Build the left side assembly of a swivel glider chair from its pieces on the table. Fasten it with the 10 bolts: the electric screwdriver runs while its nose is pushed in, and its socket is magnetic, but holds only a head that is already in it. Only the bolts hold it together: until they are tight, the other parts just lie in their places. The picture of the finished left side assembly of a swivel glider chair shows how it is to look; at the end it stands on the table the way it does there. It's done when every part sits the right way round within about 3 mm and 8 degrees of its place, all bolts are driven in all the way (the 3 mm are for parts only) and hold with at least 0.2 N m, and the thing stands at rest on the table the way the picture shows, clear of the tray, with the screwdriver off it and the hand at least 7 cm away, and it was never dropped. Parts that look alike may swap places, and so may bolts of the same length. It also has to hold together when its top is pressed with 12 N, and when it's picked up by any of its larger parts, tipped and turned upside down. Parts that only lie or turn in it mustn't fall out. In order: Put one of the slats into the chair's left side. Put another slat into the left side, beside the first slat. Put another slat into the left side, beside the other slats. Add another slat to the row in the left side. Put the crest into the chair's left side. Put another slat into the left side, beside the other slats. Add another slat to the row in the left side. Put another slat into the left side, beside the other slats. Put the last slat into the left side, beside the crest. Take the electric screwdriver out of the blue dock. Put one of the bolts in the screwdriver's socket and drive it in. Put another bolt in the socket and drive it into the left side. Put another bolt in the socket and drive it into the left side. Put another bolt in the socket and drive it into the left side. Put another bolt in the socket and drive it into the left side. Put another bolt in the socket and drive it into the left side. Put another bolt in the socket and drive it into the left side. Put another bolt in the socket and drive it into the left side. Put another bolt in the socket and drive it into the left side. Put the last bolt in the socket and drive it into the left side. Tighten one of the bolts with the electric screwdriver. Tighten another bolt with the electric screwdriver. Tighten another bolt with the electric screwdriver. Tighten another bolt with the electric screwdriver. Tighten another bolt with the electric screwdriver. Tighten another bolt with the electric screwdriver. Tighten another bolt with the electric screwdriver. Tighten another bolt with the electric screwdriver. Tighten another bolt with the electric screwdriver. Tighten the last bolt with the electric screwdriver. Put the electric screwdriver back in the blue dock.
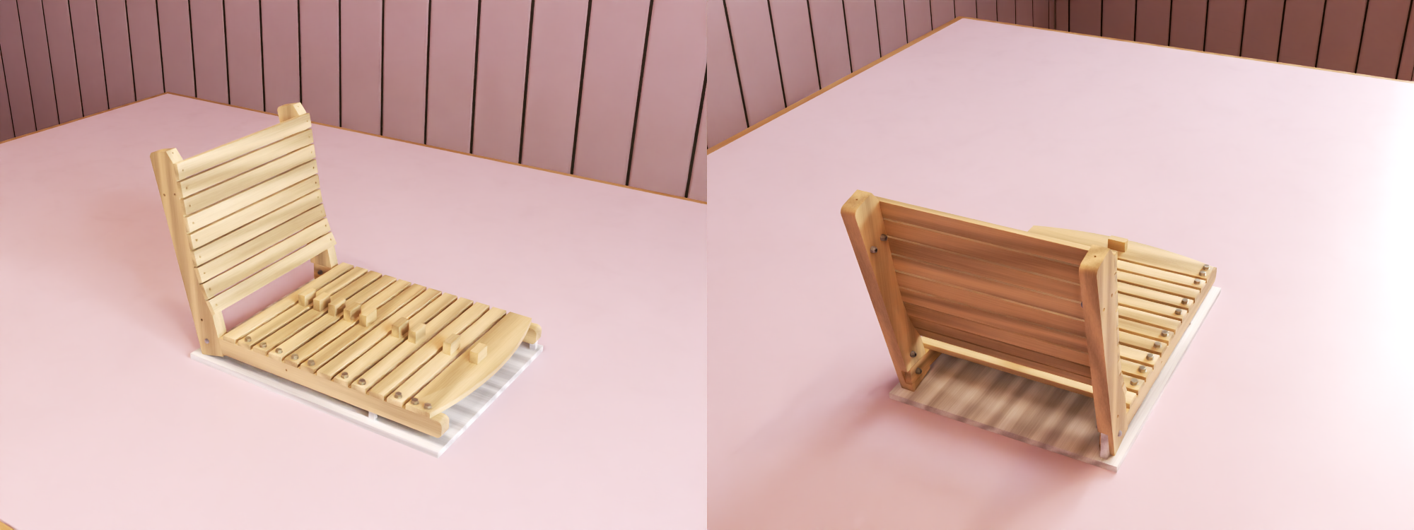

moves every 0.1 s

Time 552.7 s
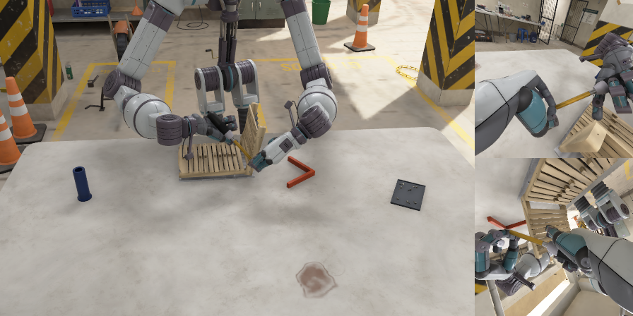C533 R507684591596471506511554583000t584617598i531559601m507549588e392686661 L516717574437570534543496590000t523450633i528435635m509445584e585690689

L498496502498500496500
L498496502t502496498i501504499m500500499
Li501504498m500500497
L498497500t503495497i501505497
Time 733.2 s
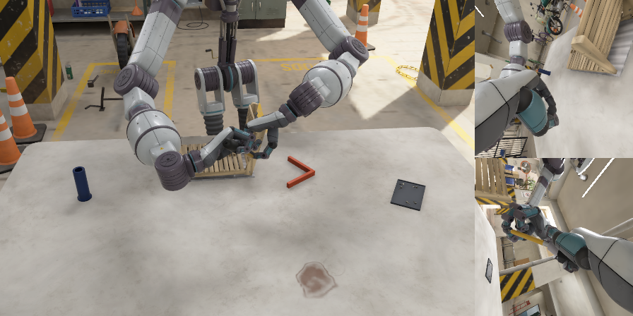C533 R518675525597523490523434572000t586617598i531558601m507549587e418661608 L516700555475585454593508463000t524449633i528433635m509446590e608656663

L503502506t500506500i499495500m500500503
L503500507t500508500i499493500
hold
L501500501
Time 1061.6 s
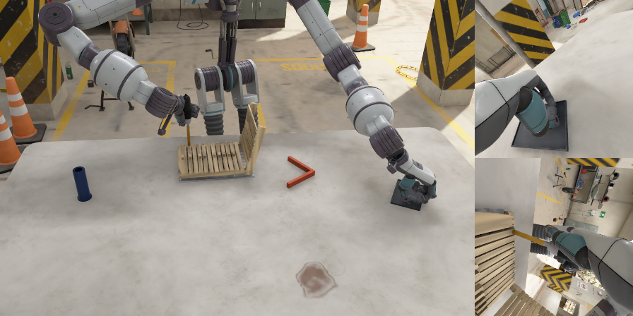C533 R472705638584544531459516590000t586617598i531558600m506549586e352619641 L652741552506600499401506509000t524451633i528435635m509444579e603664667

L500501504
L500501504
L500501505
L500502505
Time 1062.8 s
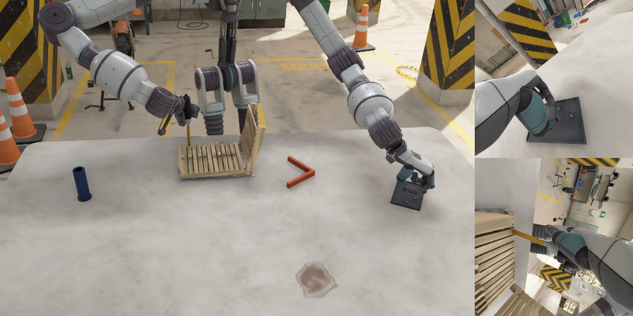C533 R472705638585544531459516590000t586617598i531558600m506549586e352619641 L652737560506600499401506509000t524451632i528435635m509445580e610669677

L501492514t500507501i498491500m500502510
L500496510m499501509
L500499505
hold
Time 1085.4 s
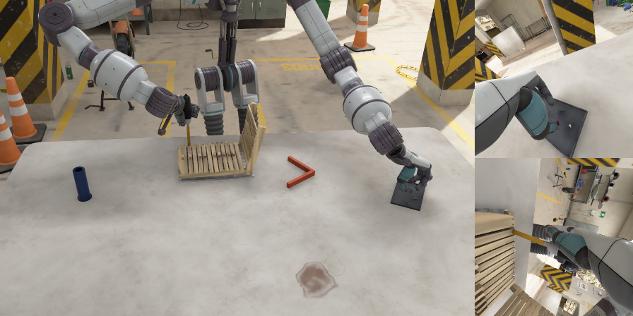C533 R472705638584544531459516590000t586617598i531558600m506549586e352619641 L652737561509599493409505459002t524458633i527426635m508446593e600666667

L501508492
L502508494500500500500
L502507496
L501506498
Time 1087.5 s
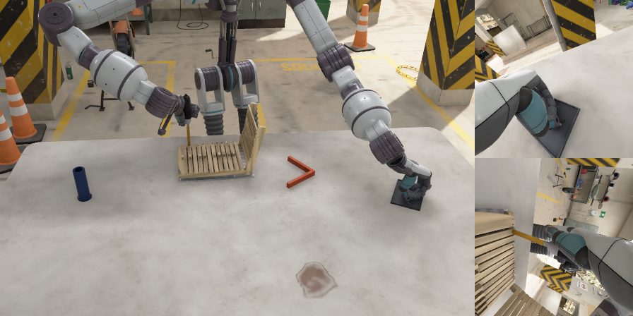C533 R472705638584544531459516590000t586617598i531558600m506549586e352619641 L653743558509599493409505459000t524451633i528435635m508446591e595661659

Lt500498499m500500496
Lm500500496
hold
Lm500499497
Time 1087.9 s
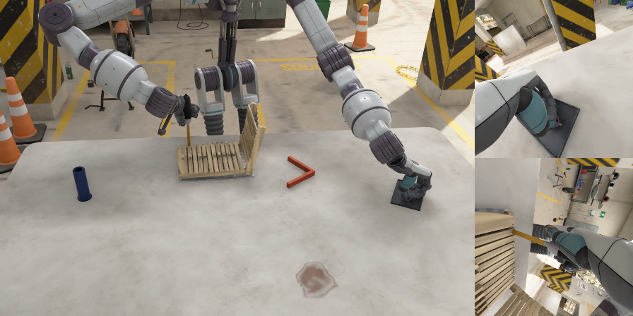C533 R472705638584544531459516590000t586617598i531558600m506549586e352619641 L653743558509599493409505459000t524451632i528435635m508446586e595661659

L500499500
L500496500
L500493499
L500491499m500500499
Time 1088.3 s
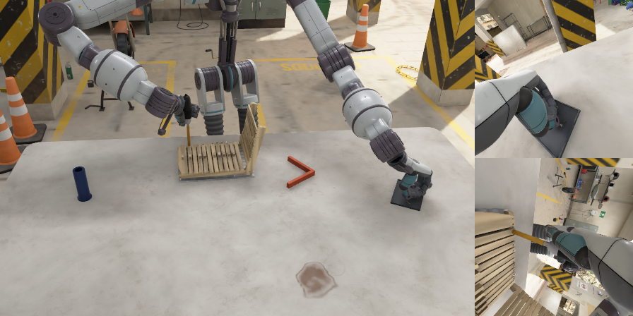C533 R472704638584544531459516590000t586617598i531558600m506549586e352619641 L653741558509599493409505459000t524451633i528435635m508445585e596661660

L500490500
L500490501e508501505
L500492501
L500494501
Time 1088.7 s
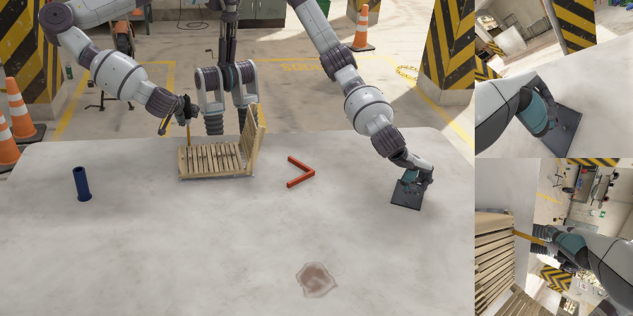C533 R472705638584544531459516590000t586617598i531558600m506549586e352619641 L653737559509599493409506458000t524451633i528435635m508445584e599662662

hold
hold
L500501500
hold
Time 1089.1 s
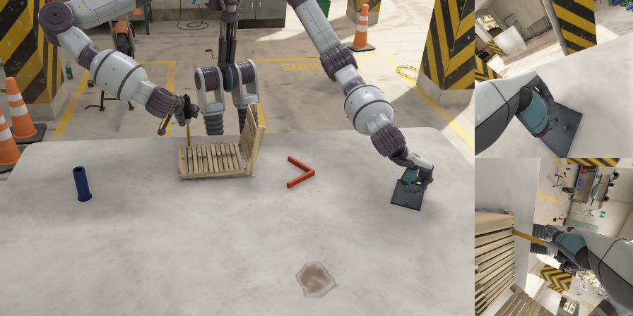C533 R472704638584544531459516590000t586617598i531558600m506549586e352618641 L653736558509599493409505459000t524451633i528435635m508445584e599662662

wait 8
Lt501497499
hold
hold
hold
hold
hold
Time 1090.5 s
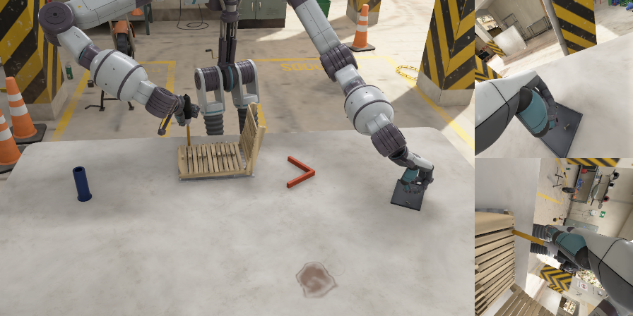C533 R472705638584544531459516590000t586617598i531558600m506549586e352619641 L653736558509599493409505459000t524451633i528435635m508445584e599662662

hold
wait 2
L499499499
R500500500 L493495497499502501500
R499498499501500499500 L485489493498505502500
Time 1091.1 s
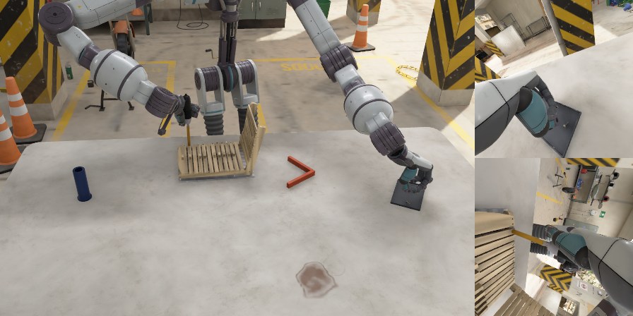C533 R472704638584544531459516590000t586617598i531558600m506549586e352618641 L651734557508599492408504461000t524451633i528435635m508445584e599662663

R495497496504500496500 L474487490497510504500
R491496493506500492500 L465487486496514506500
R488496491508500490500 L462489485496515507500
R486496490509500488500 L461491484495516507500
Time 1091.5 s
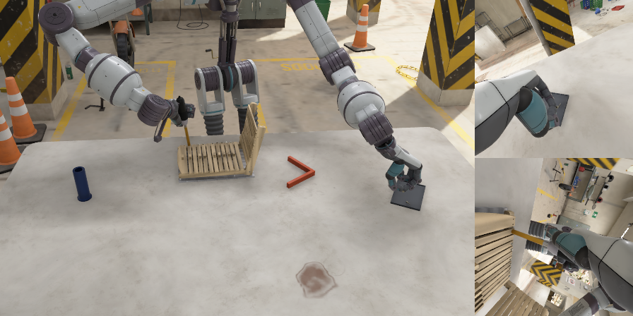C533 R468702635589530534461512591000t586617598i531558600m506549586e351619641 L636729551498599485402495480000t524451633i528435635m508445584e599668668

R485496489510500487500 L463492484495517508500e502509512
R485496488510500487500 L465494485495517508500
R485498488510500487500 L468493485494516508500
R485499489509500488500e505515501 L468495486494516508500
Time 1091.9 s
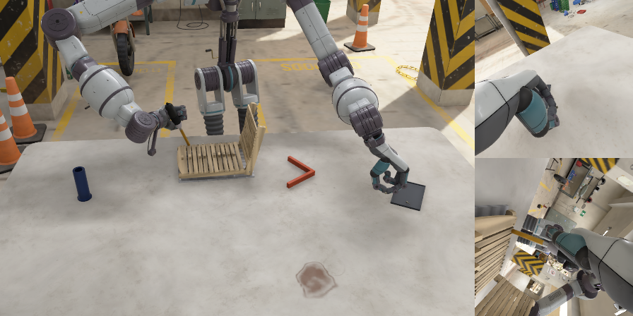C533 R462700631592509537462507592000t586617597i531558600m506549587e352624642 L622726545485597481401485502000t524451633i528435635m508445584e599672672

R490498493506500492500 L470494487494517508500
R496495497 L470492489494517508500
R499493499 L471495492495517508500
R499489498 L472494493495517508500e504504507
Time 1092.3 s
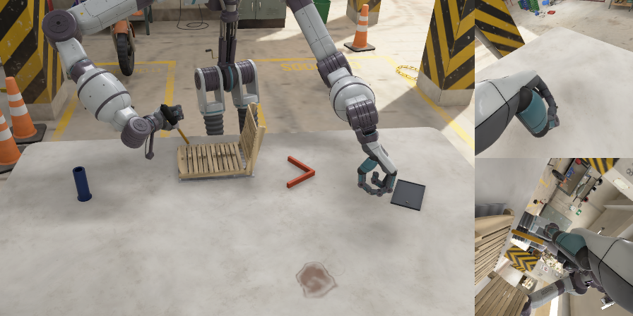C533 R459697628593500537463504593000t586617597i531558600m506549587e353625642 L606723540468592480408475531000t524451633i528435635m508445584e599674675

R499483497499500500500 L473494492494516508500
R500477496498501499500 L472497493494516508500
R506472491495502498500 L471497494495517508500i500502499
R515470487493502496500 L472496496495517508500
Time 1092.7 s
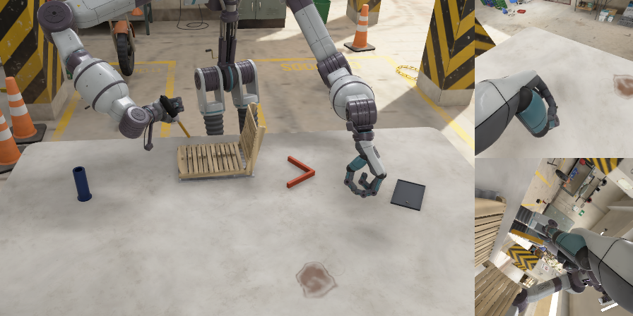C533 R461686625594500535465510593000t586617597i531558600m506549587e351618641 L593720537453587483422469555000t524451633i528435635m508445584e599675677

R521471484491502494500 L472496499494516508500
R524475484489503493500 L471497501494516509500
R526478483487504493500 L471495503495517509500
R526481483487504492500 L471493505495517508500
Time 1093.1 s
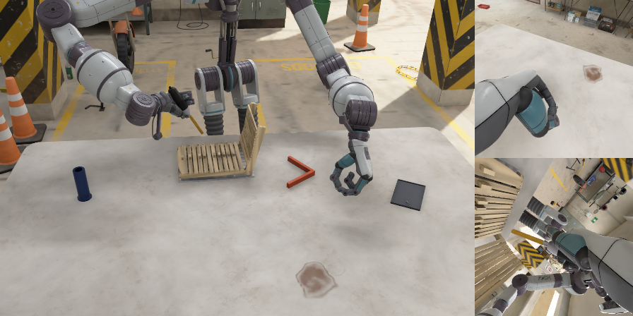C533 R472676618595495532471530591000t586617597i531558600m506549587e351615640 L580718538440580490442466574000t525451633i528435635m508445584e599677679

R526483483487504492500 L471494508495517508500e502503506
R526485483487504492500 L470495509495517508500
R526487483486504492500 L471495509495516508500
R526490483486504492500 L470495510495516509500
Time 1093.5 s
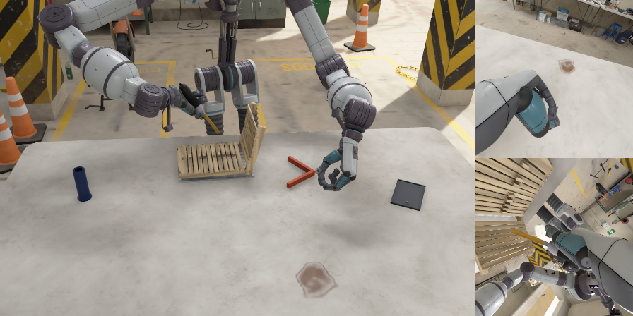C533 R483669610595489529480551584000t586617597i531558600m506549587e353619638 L566715543431573500466467588000t525451633i528435635m508445584e599679681

R527491482487504492500 L471494512495517509500
R529491481488504493500 L472494514495517508500
R530493479490504494500 L472496516495517508500
R530496479491504495500 L471497519495517508500
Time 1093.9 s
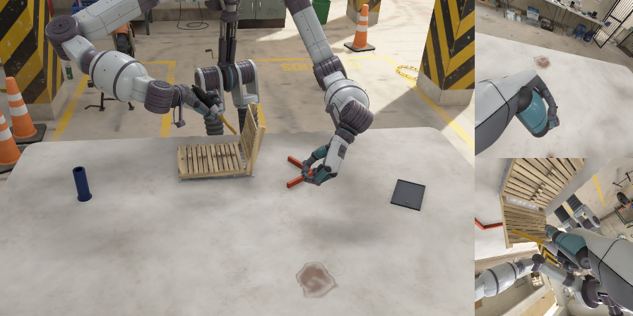C533 R496666601595483527490565575000t586617597i531558600m506549587e358629636 L553712550425565513493473596000t525451633i528435635m508445584e596681682

R526498481493503497500e516521490 L469496520495517508500
R522499483496502498500 L468494521495517508500
R516505488 L466493521496517508500
R511509493 L464490522496516508500
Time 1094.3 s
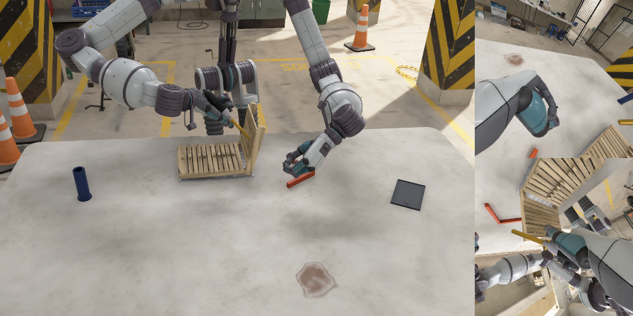C533 R504667595595481526494569572000t586617597i531558600m506549587e365638632 L539709559424559527519480596000t525451633i528435635m508445584e593684683

R505508496 L463489523496516508500
L464489524496515507500
L468490520497512506500
L473493517499508504500
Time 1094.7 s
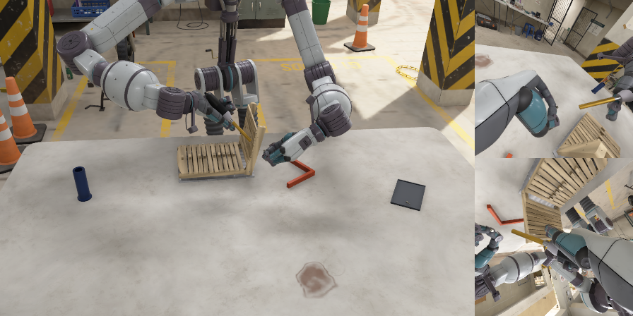C533 R505668594595481526494569572000t586617597i531558600m506549587e367640631 L524704569425554538538489592000t525451633i528435635m508445584e587686684

L480494513500504502500
L486492509e506500505
L491494505e512496503
R501500501499500501500 L496497502e510495501
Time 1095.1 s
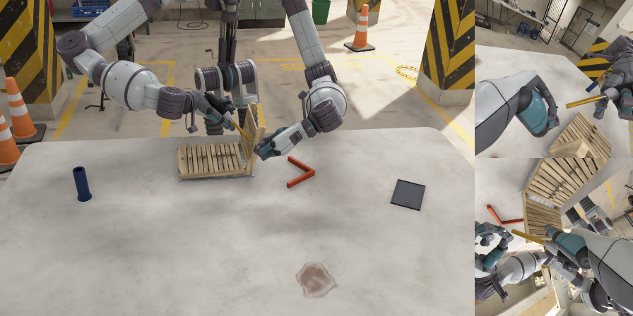C533 R505668594595481526494569572000t586617597i531558600m506549587e367640631 L519702573426554540541489591000t525451633i528435635m508445584e589687685

L498499501
L498499500
hold
hold
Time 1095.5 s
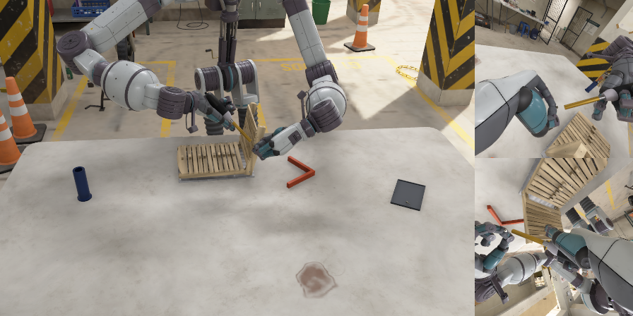C533 R505668594595482526494570572000t586617597i531558600m506549587e367640631 L518701573425553540541489591000t525451633i528435635m508445584e590686685

R500499500
hold
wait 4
L500500501
hold
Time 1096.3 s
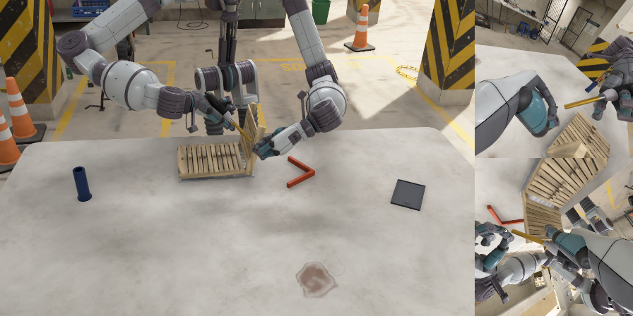C533 R505668594595482526494570571000t586617597i531558600m506549587e367640631 L518701573425553540541489591000t525451633i528435635m508445584e590686685

hold
hold
hold
hold
hold
hold
hold
hold
hold
hold
hold
Lt501497498
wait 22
L499499501
L497498502501499501500
L496498503
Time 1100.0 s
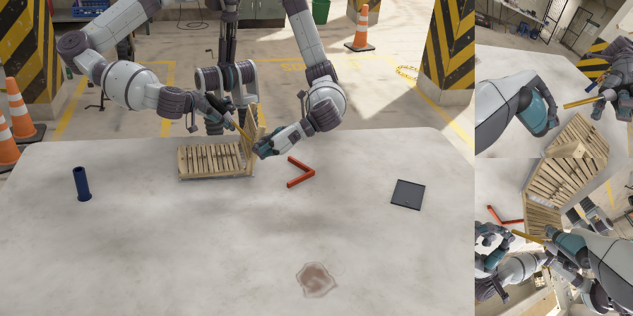C533 R505668594595482526494570571000t586617597i531558600m506549587e367640631 L517701573425553540540488591000t525451633i528435635m508445584e589687686

L496499503501500500500
L497498502501500500500
L497498502
L497498502
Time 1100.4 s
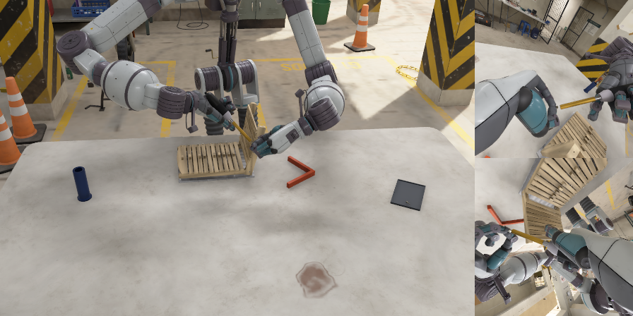C533 R505668594595482526494570571000t586617597i531558600m506549587e367640631 L516700575425552540540487591000t525451633i528435635m508445584e589687686

L498498501
L499497502
L498497503
L498498502
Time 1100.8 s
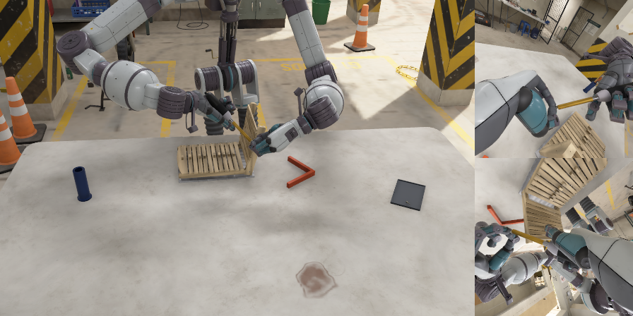C533 R505668594595482526494570572000t586617597i531558600m506549586e367640631 L515699575425552540540487591000t525451633i528435635m508445584e589687687

L497499500
hold
L499500501
hold
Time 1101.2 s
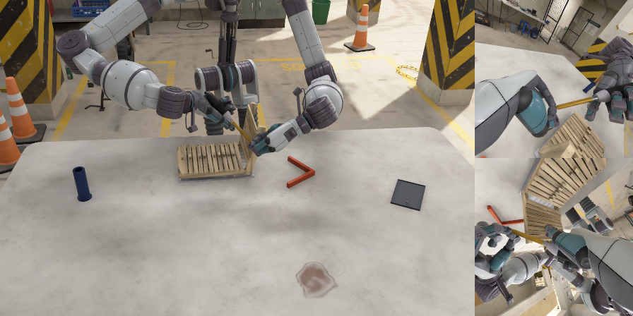C533 R505668594595482526494570571000t586617597i531558600m506549586e367640631 L514699575425552540540487591000t524451633i528435635m508445584e589687687

L499500501
L498500501499500499500
L498500501499500498500
L499499500497500494500
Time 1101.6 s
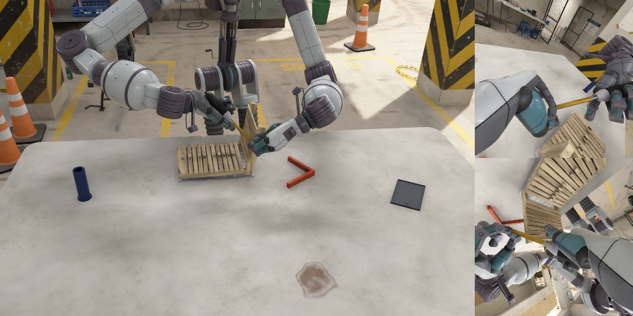C533 R505668594595482526494570572000t586617597i531558600m506549587e367640631 L514699576425553540540488591000t524451633i528435635m508445584e589688687

L499497500494500490500
L499496501493500487500
L499496502493500487500
L498495501495500490500t502496498m500500499
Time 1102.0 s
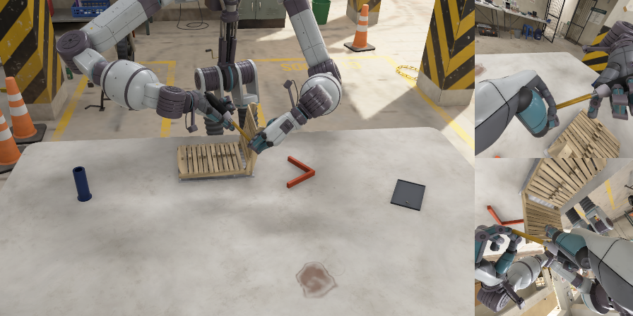C533 R505668594595482526494570572000t586617597i531558600m506549586e367640631 L514699576436569534538490592000t524451633i528435635m508445584e593685687

L497496501497500494500i501503499m500500498
L496496501498500497500t502495497i501504498m501499497
L497496502m501499497
L497496502500501500500m500499497
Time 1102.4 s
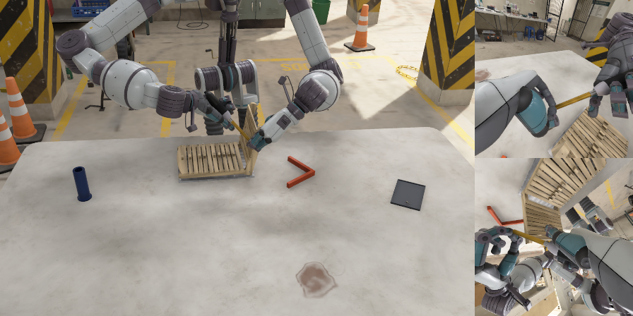C533 R505668594595482525494570571000t586617597i531558600m506549586e366639631 L514698576440574531537490593000t524451633i528434636m509444581e594685687

L496497501i501505498
L496498500
hold
Lt500499500i500504497
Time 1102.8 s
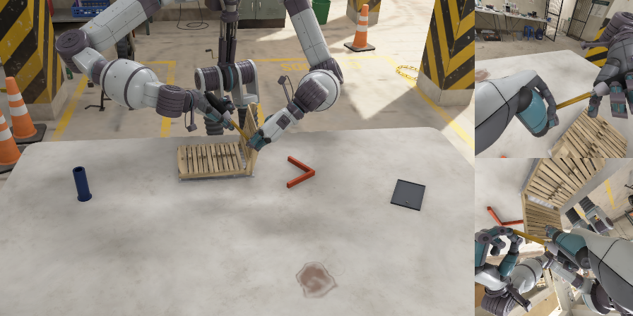C533 R505668594595483525494570571000t586617597i531558600m506549586e366639632 L514698576440573532537490592000t525449631i528434636m509444579e594685686

Lm500501502
Lm500501503
Li501505497
Lm500500501
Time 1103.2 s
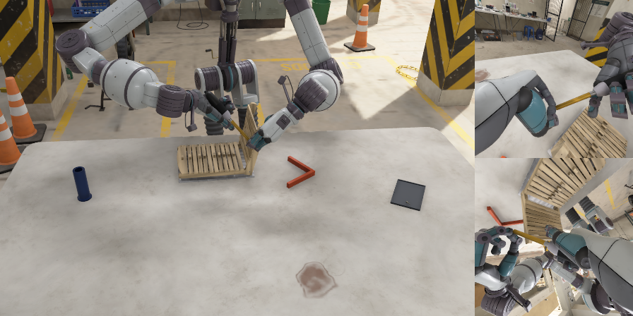C533 R505668595595483525494570572000t586617597i531558600m506549586e366639632 L514698576440573532537490592000t524449631i528434636m509445582e594685686

Lt501498500i501506497m500500499
L499498500t500501501i500503499m500499497
L502499500t500502501i500501499m500500502
L503500500m500501505
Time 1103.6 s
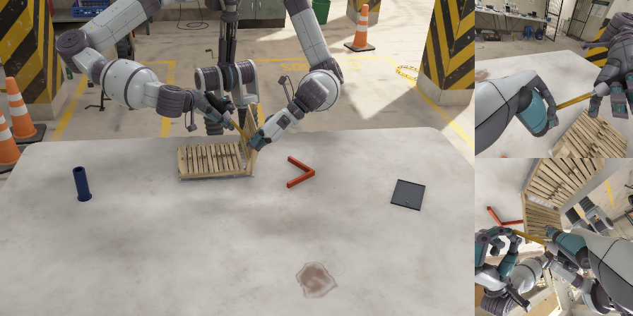C533 R505668595595483525494570572000t586617597i531558600m506549586e366639631 L514698575440573532537490592000t524450632i527434636m509444581e594684686

L502501499m500501507
L502502499m500500506
L503503498m500500504
L506506497
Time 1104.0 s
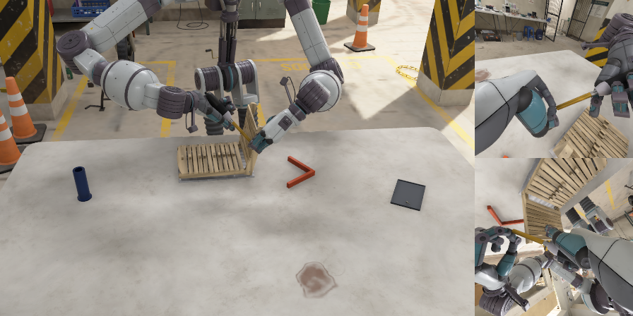C533 R505668594595482526494570572000t586617597i531558600m506549587e367640631 L515699575440573532537490592000t524451632i528435635m509446589e594684686

L508508496m500500501
L507506498m500500501
hold
L500501500
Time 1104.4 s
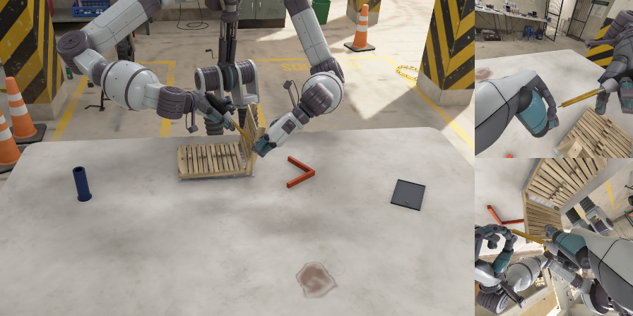C533 R505668594595482526494570571000t586617597i531558600m506549587e367640631 L518701574440573532538490592000t524451632i528435635m509446590e595684686

hold
L500500500
hold
L502501499t500501501i500499500m500500501
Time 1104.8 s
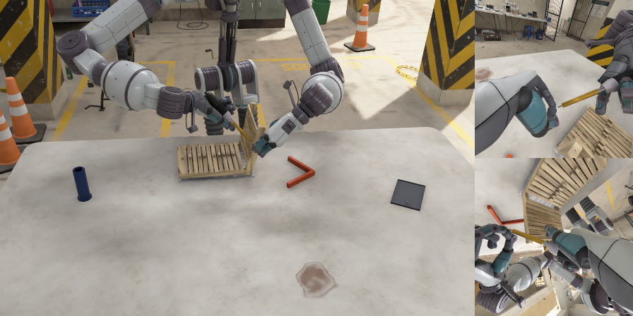C533 R505668594595482526494570571000t586617597i531558600m506549587e367640631 L518701574440573532537490592000t524451633i528435635m509446590e595684686

L503502498i500498500m500500502
L505502497t500505501i499494500m500500503
L507501497t500506500i499492500
L506501498
